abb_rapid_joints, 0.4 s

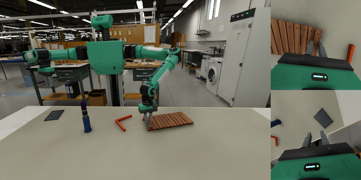R joints 88 62 -82 118 -88 96 75, 504 -299 268, 0 0 -100, -34 -94 0, 32. L joints 87 55 -114 93 84 -62 58, 593 379 43, 4 2 -100, 30 -95 -1, 20. Torso joints 644. Base. Camera 1320 382 515, -94 -10 -33, -9 100 -4
T_ROB_R: MoveAbsJ [87.6,61.9,-81.7,117.6,-88.3,95.6,75.4], vmax, fine, tool0;
T_ROB_R: g_MoveTo 32.5;
T_ROB_L: MoveAbsJ [86.5,55.1,-114.2,92.8,83.8,-61.7,57.5], vmax, fine, tool0;
T_ROB_L: g_MoveTo 19.8;
Set_torso [644.4];
Set_base [0.0,0.0,0.0];

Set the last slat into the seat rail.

T_ROB_R: g_MoveTo 33.0;
T_ROB_L: MoveAbsJ [85.8,54.8,-114.2,92.3,83.5,-61.1,57.6], vmax, fine, tool0;
T_ROB_L: g_MoveTo 15.5;
Set_base [0.0,-0.1,0.0];
